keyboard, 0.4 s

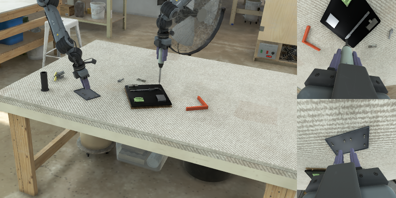R -317 843 1801, 24 96 16, -57 0 82, 24. L 114 670 1870, 0 100 0, -66 0 75, 35. Base. Camera 1663, 3 45 89, 100 -6 0

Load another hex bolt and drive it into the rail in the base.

R> f7 x6 L> f6 w1 x34
